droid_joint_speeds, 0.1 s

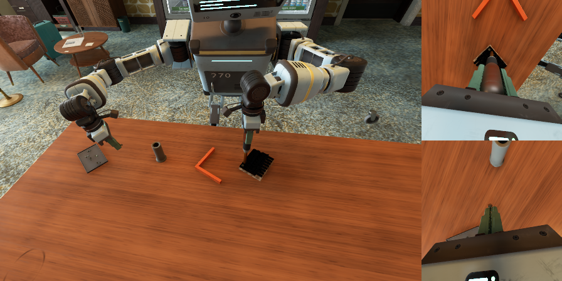R joints 104 65 -65 82 -84 98 -111, 525 -446 126, -6 24 -97, 79 60 10, 3. L joints 130 24 -89 97 -81 94 -13, 502 73 189, 0 0 -100, -100 -6 0, 34. Torso joints 351. Base. Camera 997 17 717, -66 -11 -74, -10 99 -5

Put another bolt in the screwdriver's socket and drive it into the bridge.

[-0.01, -0.23, 0.15, 0.17, 0.37, 0.00, 0.66, 1.00, 0.00, 0.00, 0.00, 0.00, 0.00, 0.00, 0.00, 1.00, 0.000, 0.000, 0.000, 0.00]
